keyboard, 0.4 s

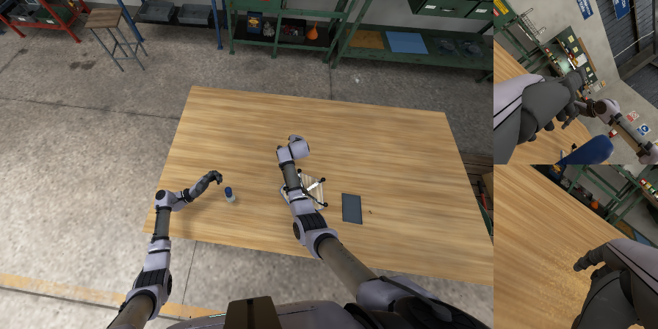R 237 818 416, 0 100 1, 27 -1 96, 71, tips 15 -12 123, 26 104 124, 5 44 74, -11 40 66, -27 37 59. L -119 709 168, 97 -11 -22, -21 10 -97, 0, tips 65 -96 79, 24 -81 105, 5 -84 111, -14 -78 106, -33 -69 91. Base. Camera 890, 0 93 36, 100 0 0

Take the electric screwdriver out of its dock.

L> d55 r4 s16
